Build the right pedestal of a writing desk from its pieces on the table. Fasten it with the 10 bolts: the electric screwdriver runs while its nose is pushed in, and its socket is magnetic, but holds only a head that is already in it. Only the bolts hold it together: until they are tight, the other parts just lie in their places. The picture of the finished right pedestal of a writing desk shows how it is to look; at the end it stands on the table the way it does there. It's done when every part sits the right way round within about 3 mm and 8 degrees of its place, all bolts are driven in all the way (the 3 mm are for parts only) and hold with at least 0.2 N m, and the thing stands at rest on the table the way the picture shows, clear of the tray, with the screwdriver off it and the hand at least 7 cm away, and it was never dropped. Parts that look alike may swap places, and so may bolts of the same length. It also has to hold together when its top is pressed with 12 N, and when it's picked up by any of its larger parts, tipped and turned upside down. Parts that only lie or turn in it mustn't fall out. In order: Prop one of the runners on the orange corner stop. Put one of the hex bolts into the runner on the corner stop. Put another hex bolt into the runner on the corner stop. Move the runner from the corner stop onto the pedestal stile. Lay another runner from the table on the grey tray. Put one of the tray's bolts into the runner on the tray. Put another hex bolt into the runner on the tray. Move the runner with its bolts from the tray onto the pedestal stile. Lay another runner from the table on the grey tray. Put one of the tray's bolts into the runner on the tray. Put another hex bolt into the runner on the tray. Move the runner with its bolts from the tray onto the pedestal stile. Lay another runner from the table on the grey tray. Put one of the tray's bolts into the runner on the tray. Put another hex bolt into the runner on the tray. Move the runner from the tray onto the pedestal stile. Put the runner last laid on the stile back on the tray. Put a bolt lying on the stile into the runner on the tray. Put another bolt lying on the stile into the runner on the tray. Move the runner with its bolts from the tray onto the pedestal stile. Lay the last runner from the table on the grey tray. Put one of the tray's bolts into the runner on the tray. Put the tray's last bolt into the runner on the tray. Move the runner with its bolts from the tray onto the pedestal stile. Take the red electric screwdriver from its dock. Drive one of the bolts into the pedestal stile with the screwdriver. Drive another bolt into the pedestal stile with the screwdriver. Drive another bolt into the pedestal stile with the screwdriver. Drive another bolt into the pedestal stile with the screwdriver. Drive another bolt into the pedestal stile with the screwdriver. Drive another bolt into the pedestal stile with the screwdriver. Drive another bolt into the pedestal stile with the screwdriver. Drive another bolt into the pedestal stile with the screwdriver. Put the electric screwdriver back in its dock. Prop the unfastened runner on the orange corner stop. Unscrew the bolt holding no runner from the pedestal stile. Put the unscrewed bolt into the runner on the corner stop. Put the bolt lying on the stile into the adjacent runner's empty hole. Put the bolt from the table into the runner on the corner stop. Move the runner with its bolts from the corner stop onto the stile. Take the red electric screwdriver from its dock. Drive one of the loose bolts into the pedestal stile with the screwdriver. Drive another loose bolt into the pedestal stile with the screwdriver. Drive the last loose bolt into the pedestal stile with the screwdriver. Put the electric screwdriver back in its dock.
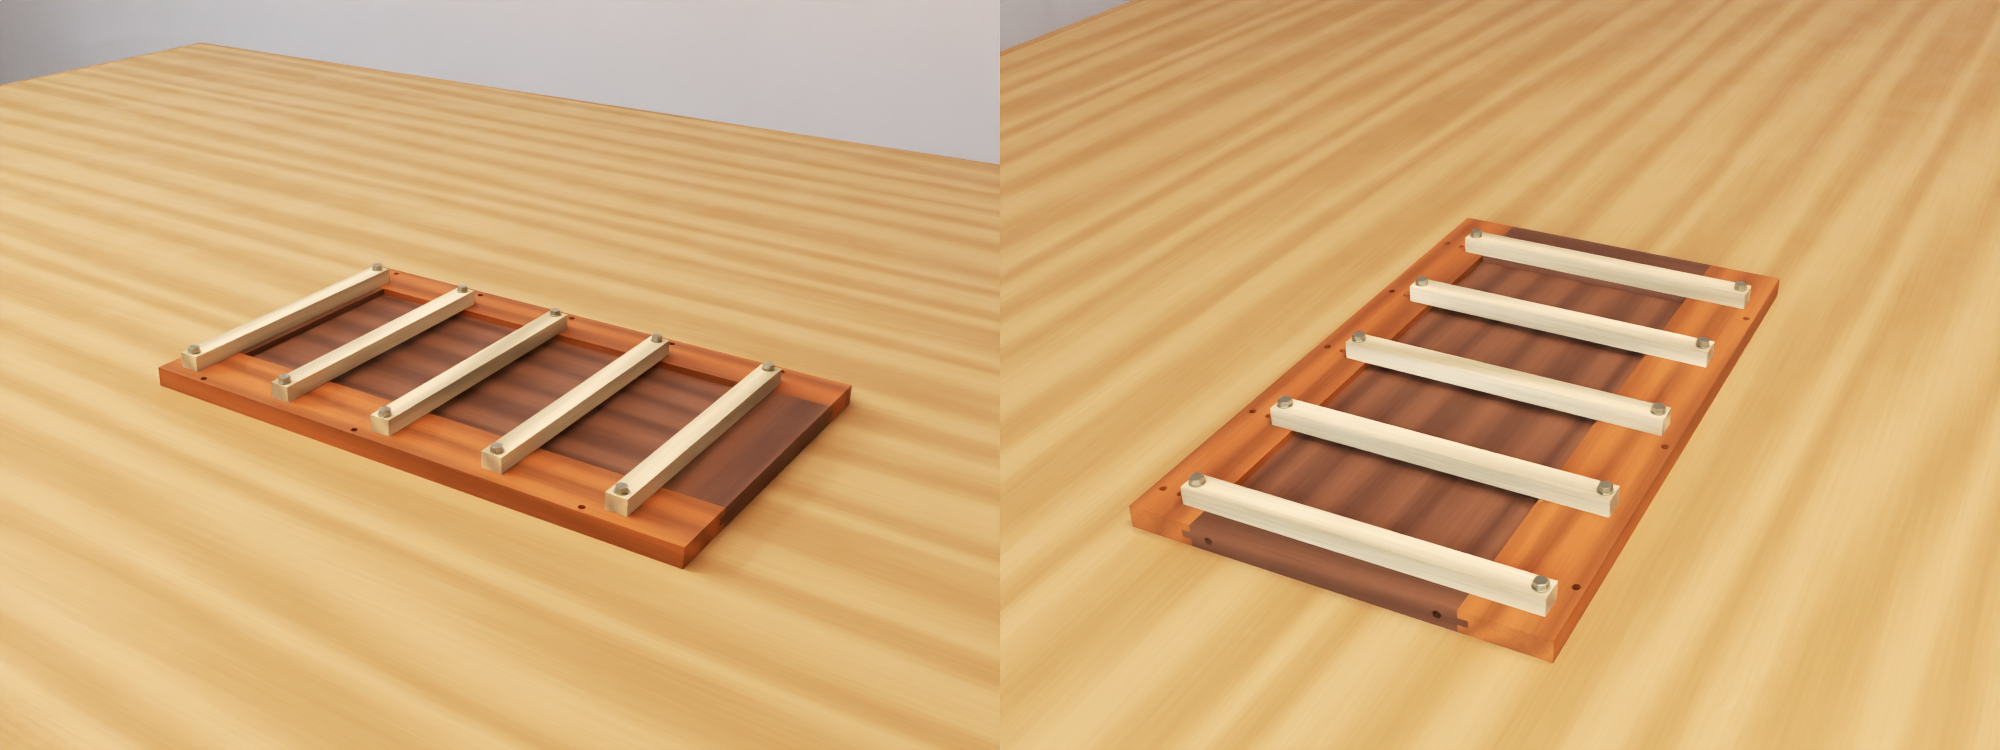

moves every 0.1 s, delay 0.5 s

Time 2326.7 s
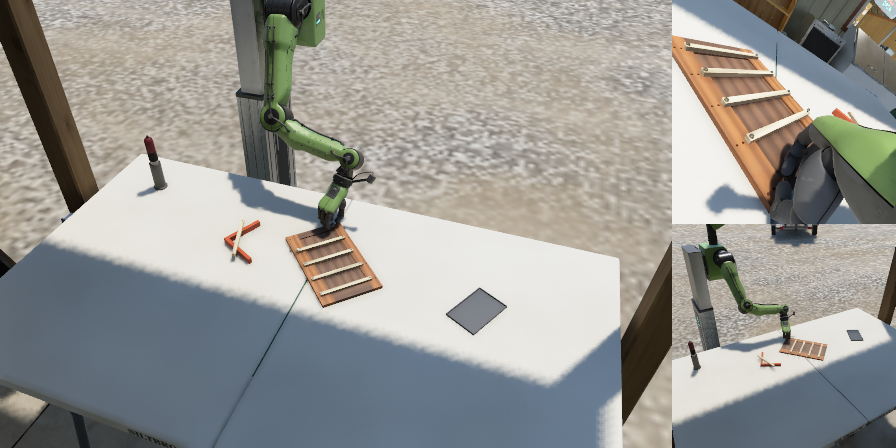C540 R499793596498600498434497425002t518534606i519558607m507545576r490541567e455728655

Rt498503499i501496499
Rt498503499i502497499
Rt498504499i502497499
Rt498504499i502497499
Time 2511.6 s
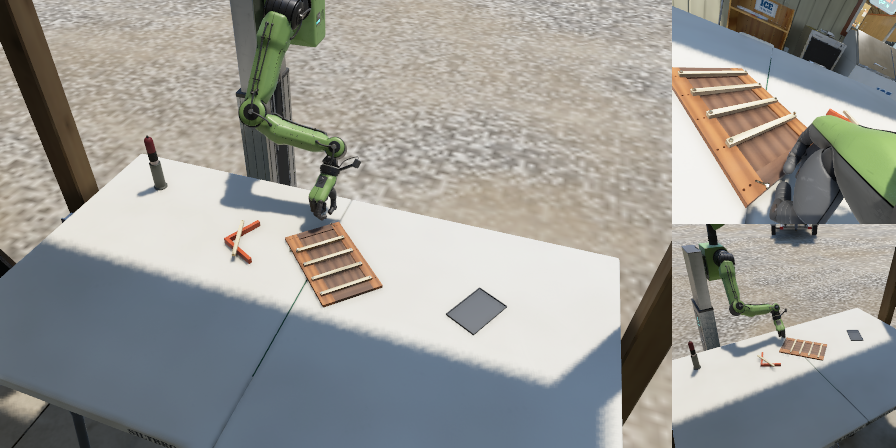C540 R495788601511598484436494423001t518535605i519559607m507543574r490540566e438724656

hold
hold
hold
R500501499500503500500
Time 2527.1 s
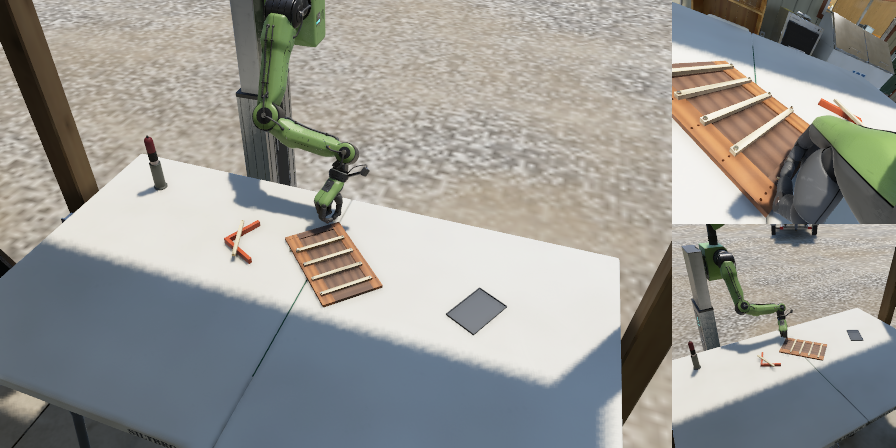C540 R498789598508599485423496436000t518539606i519552608m507543568r490541560e449727656

hold
hold
hold
hold
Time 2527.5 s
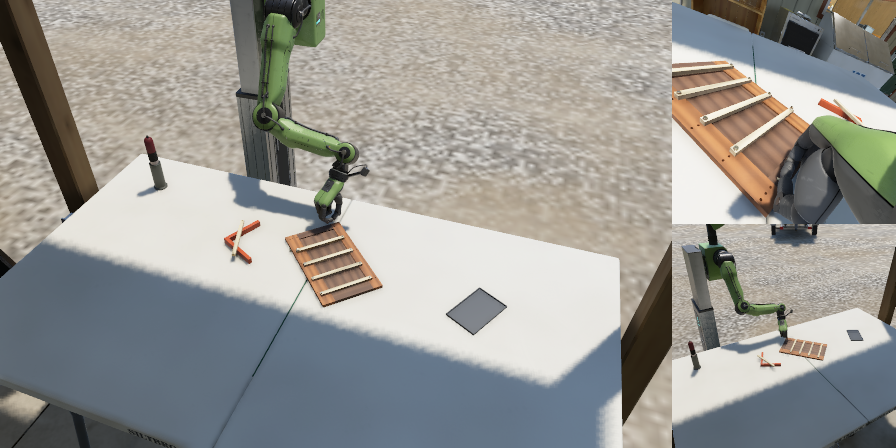C540 R498789598508599485423496436000t517540606i519552608m507543568r490541560e449727656

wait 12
Rt501502499
R500496500
R501487499499499501500
R502479498498497503500
R504473498499492504500t500502500
R507472498499487505500
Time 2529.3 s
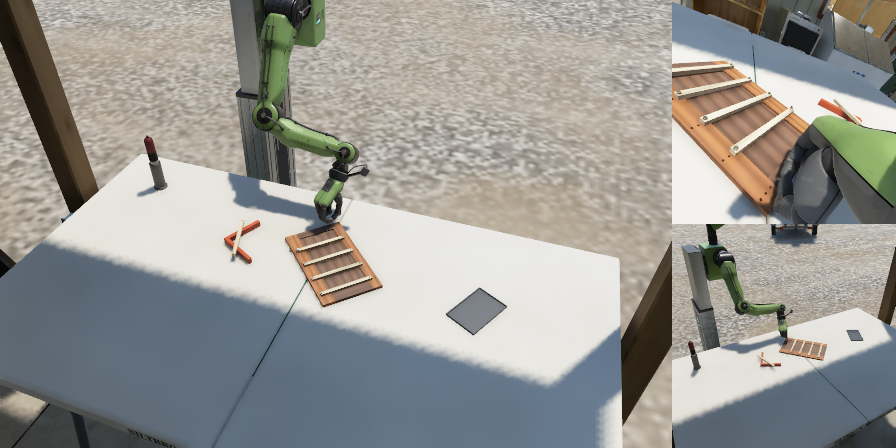C540 R498789598508599485423496436000t517539606i519552608m507543568r490541560e449727656

R509478498501484505500
R511484498501483506500
R512488498502482505500
R512490497501482505500
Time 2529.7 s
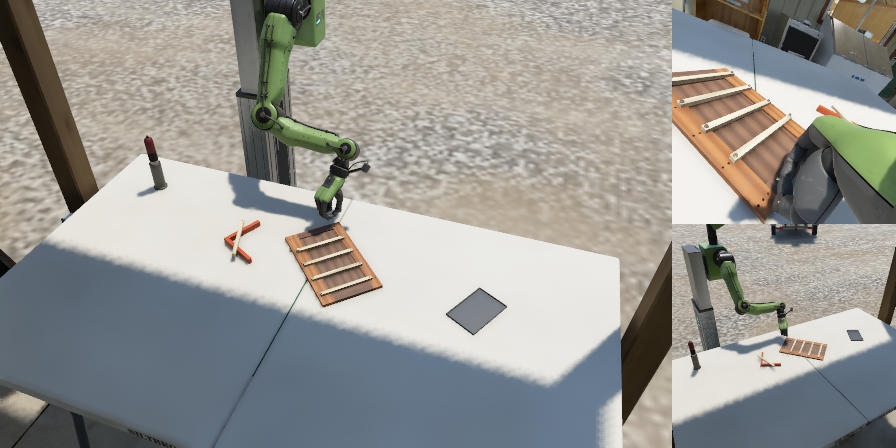C540 R498783597506599484426493433000t517539606i519552608m507543568r490541560e447725653

R512492497501482505500
R511493498501482505500
R511494498500482505500
R511496497500482505500
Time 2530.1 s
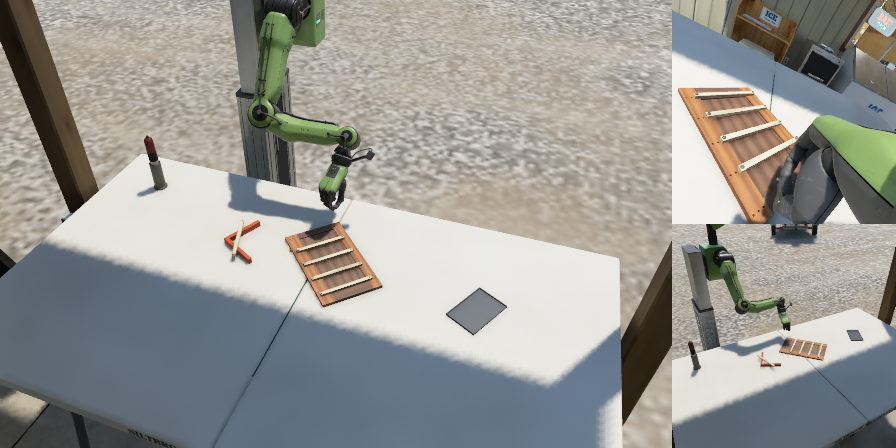C540 R503774596501599485445489417000t517539606i519552608m507543568r490541560e446722650

R512497497500482506500
R512498497500482506500
R512498497499482505500
R512499497499482505500
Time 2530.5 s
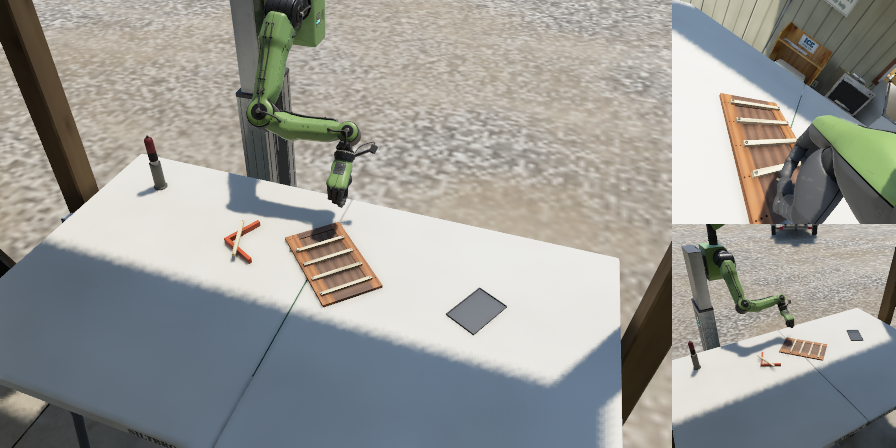C540 R508770595497599487470486406000t517539606i519552608m507543568r490541560e445721649

R512499498499482505500
R513499499498483505500
R514499498498483505500
R514500498497482506500
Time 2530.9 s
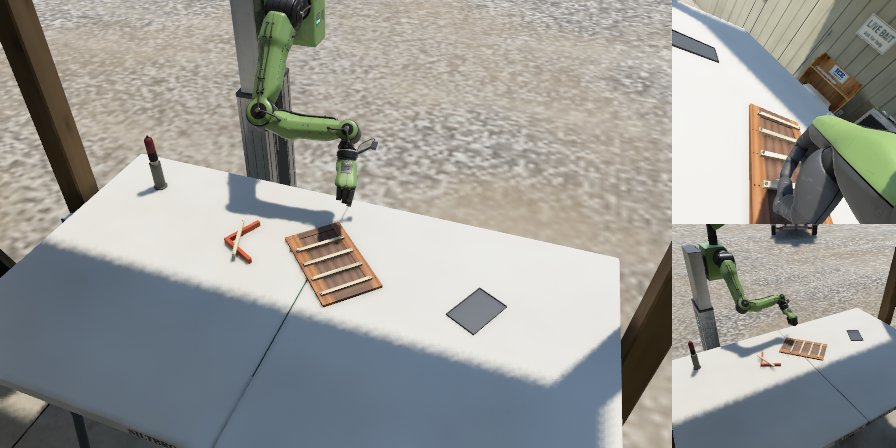C540 R513769593492599485498485401000t517539606i519552608m507543568r490541560e445720648

R513500498497482506500
R513500499496483505500
R514500499496483505500
R514500498495483505500
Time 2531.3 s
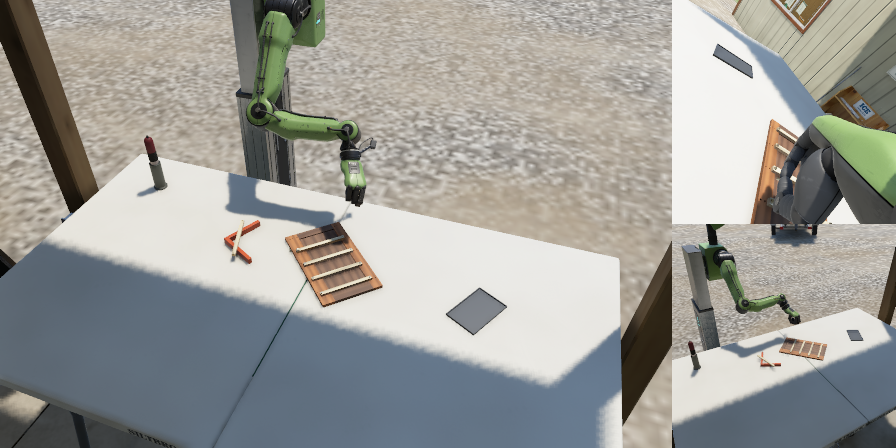C540 R518768592489597480526483405000t517539606i519552608m507543568r490541560e446720648

R514499498494483505500
R514499498494483505500
R514499498493483505500
R514499499493484506500
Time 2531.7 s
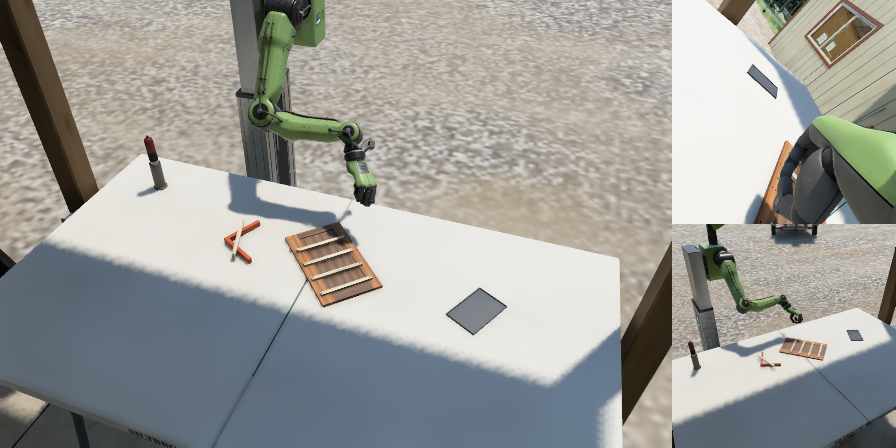C540 R524768591486595471552482416000t517539606i519552608m507543568r490541560e447721649

R514499498492484506500
R515499498492484505500
R514500499491484505500
R514500499491485505500
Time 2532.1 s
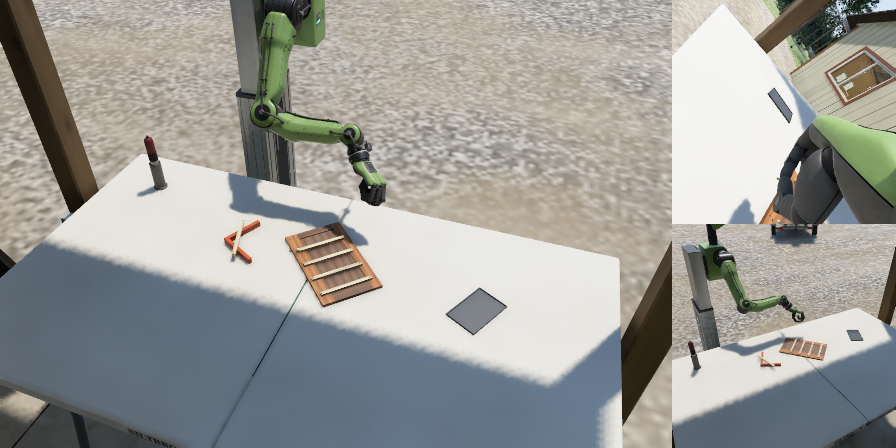C540 R531768589488591460573480434000t517539606i519552608m507543568r490541560e449722650

R515500499490485505500
R514500499490486505500
R513500499490487505500
R511500499491489504500
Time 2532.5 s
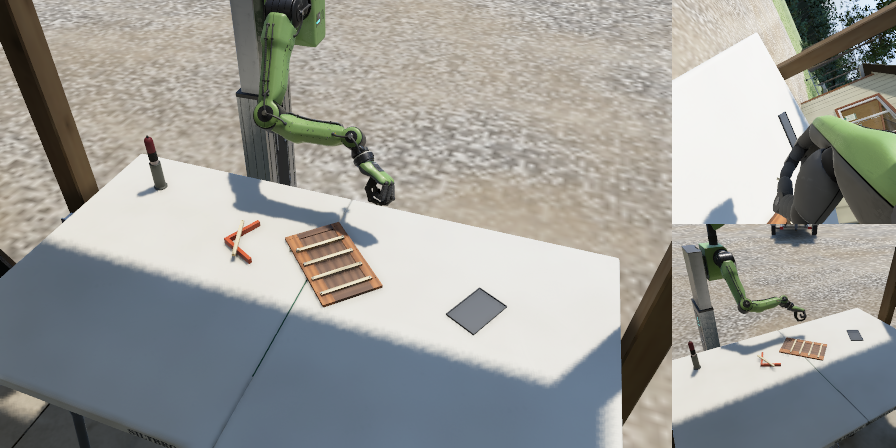C540 R537767588492584447588481456000t517539607i519552608m507543568r490541560e451724651

R508500500494492503500
R505500500496496502500
R502500500498498501500
hold
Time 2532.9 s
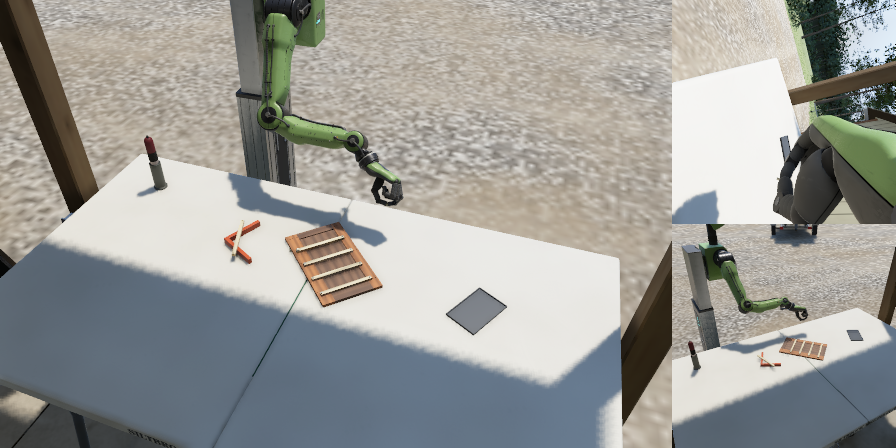C540 R544767587498575434597484479000t517539607i519552608m507543568r490541560e454726653

hold
hold
hold
hold
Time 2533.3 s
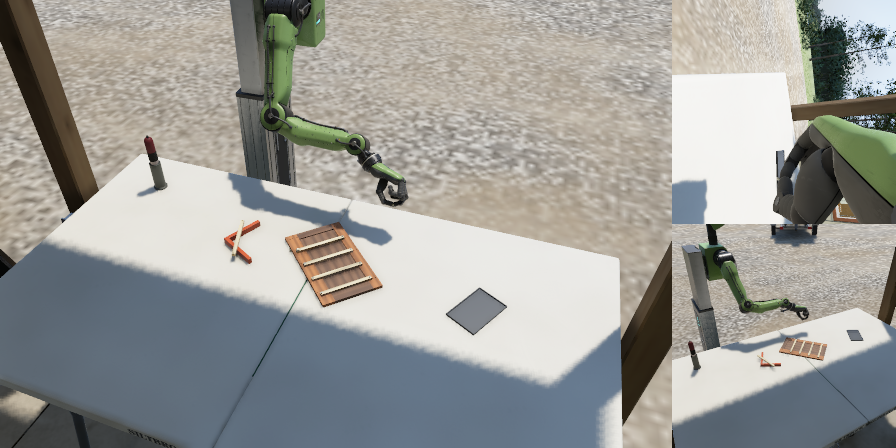C540 R547767587502569427599487491000t517539607i519552608m507543568r490541560e456726653

B500500499
R499500499 B499500497
R497500498500501500500 B499500496
R496500498 B499500494
R497499499 B499500493
R497500499 B498500492
R497500499 B498500491
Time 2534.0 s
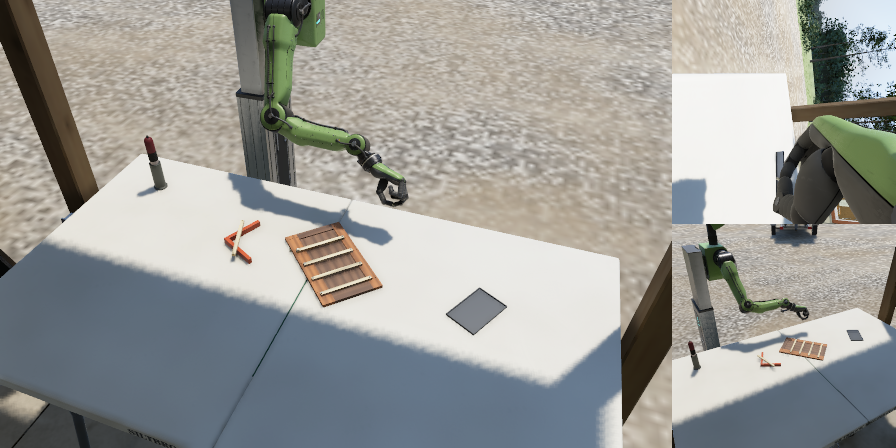C540 R547767587503569427599487491000t517539607i519552608m507543568r490541560e455726653

R497500499500501500500 B498500490
R497499498 B498500489
R497500498 B498500488
R497500499 B497500487
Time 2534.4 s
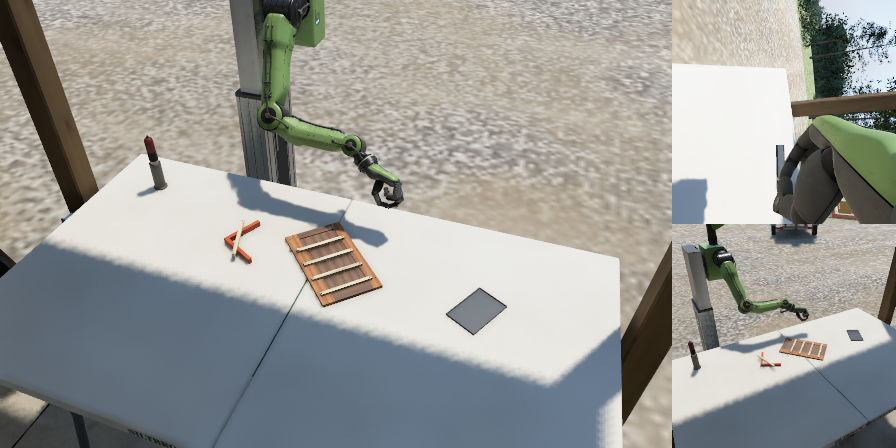C540 R542767584501569427598487488000t517539607i519552608m507543568r490541560e452726653

R497500499500501500500 B497500486
R497499499 B497500485
R497500499 B497500484
R497500499 B496500483
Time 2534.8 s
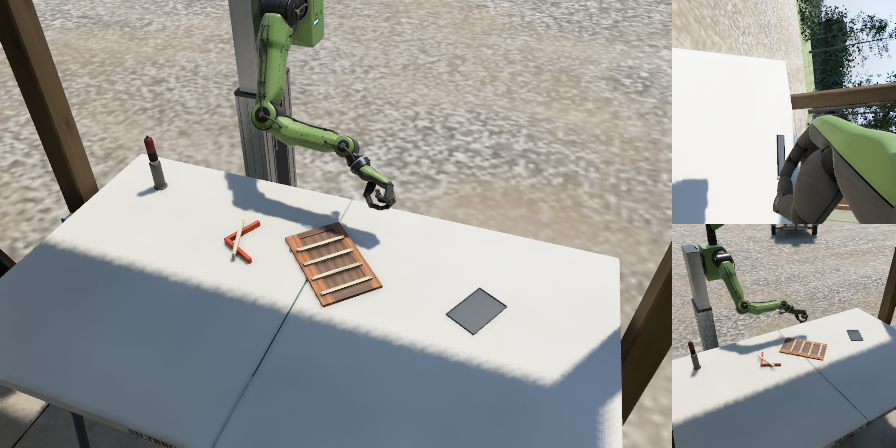C540 R534767582498569427598487485000t517539607i519552608m507543568r490541560e447725653

R497500499 B496500482
R497499499500501500500 B496500481
B496500480
R498500500 B496500479
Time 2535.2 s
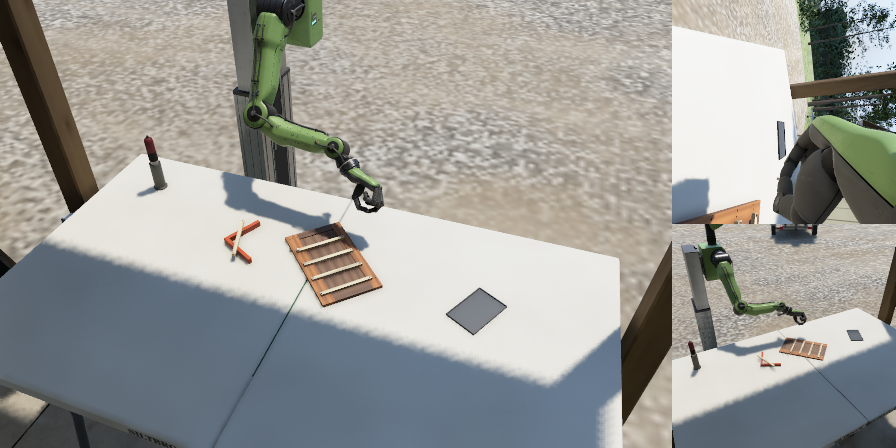C540 R526767579495569428597487480000t517539607i519552608m507543568r490541560e442725654

R498500500 B496500479
R498500499 B496500478
B496500478
R498500500 B495500477
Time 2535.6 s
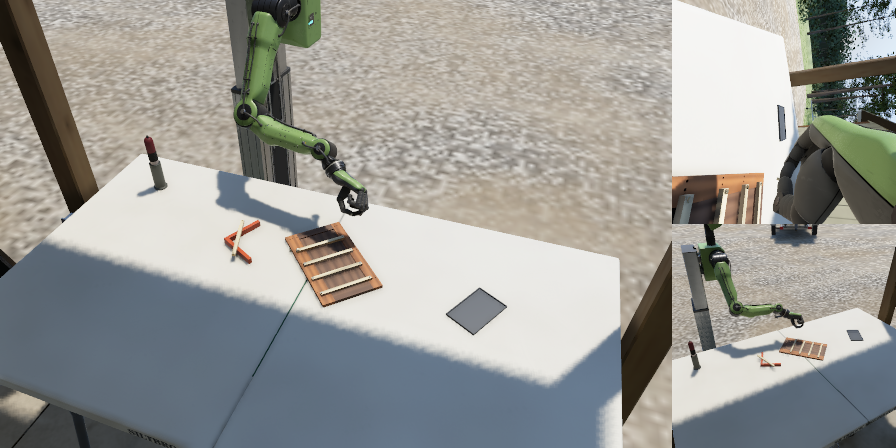C540 R513767576490569428596487474000t517539607i519552608m507543568r490541560e434724655

B495500477
R498499500 B495500476
R499499500500501500500 B495500476
R499500500 B495500476
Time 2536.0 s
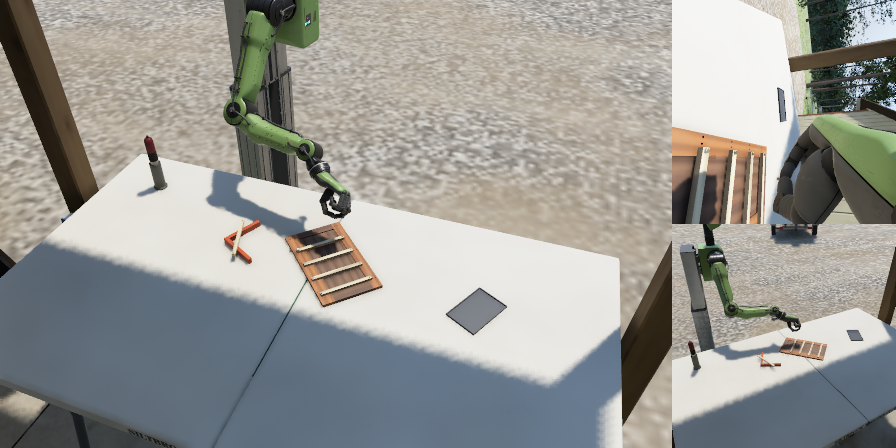C540 R498767573485569429594487467000t517539607i519552608m507543568r490541560e423724658

B495500476
R499500500 B495500475
B495500475
R499500500 B495500475
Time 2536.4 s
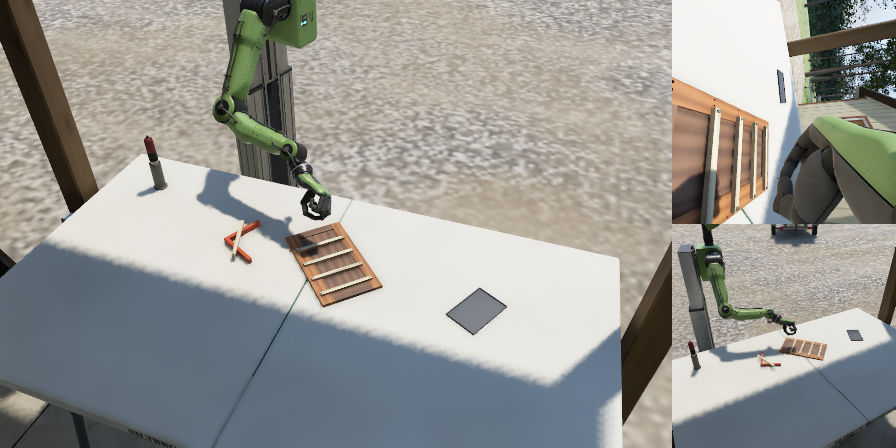C540 R482767571480569431591487460000t517539607i519552608m507543568r490541560e414723662

B495500475
B495500475
B495500475
R501499500 B495500476
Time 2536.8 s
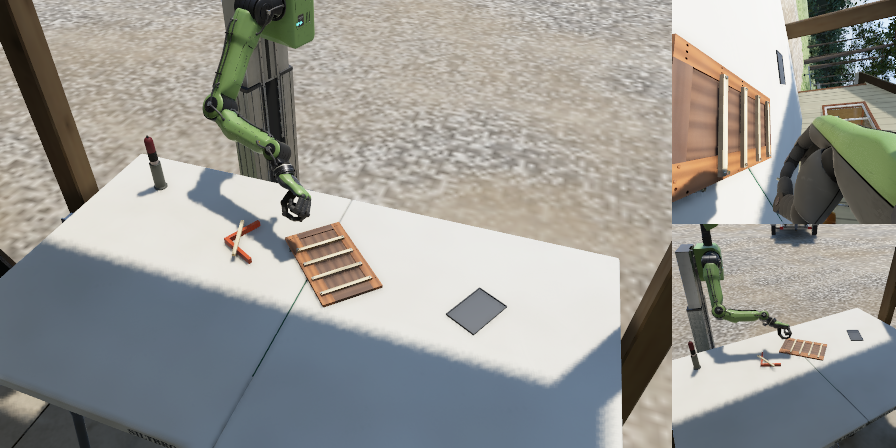C540 R466767571474569433587487453000t517539607i519552608m507543568r490541560e405723666

B495500476
R502500500 B495500476
B495500476
B495500477
